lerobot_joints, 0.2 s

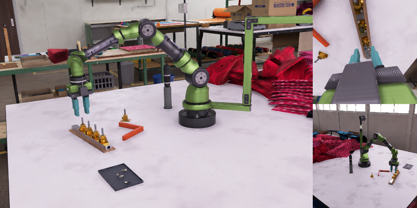R joints 50 40 -10 76 -14 76 -141, 288 -420 108, 0 0 -100, 86 -52 0, 35. Camera 1451 399 540, -89 -36 -29, -37 93 -4
{"j1.pos": 49.7, "j2.pos": 40.1, "j3.pos": -9.7, "j4.pos": 76.2, "j5.pos": -13.8, "j6.pos": 76.2, "j7.pos": -140.6, "grip.pos": 37}

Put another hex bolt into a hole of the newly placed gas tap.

{"j1.pos": 49.7, "j2.pos": 39.9, "j3.pos": -9.7, "j4.pos": 75.9, "j5.pos": -14.1, "j6.pos": 77.0, "j7.pos": -140.8, "grip.pos": 37}
